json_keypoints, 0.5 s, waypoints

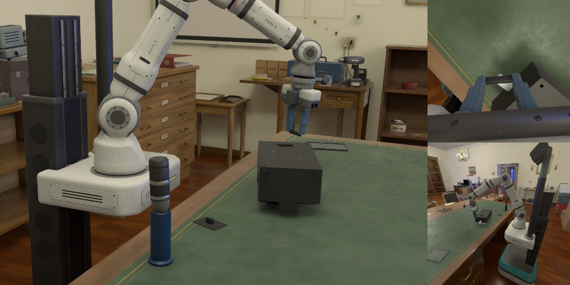R 508 233 148, -8 1 -100, 86 -51 -7, 38. Base. Camera 793 -1250 461, -33 91 -24, 94 35 3
{"arm": {"points": [517.6, 231.6, 267.9, 483.3, 247.9, 150.4, 533.2, 218.4, 146.1]}, "base": [0.0, 0.0, 0.000]}

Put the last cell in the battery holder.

{"arm": {"points": [516.7, 189.1, 285.9, 481.5, 186.4, 168.9, 527.4, 188.1, 164.2]}}
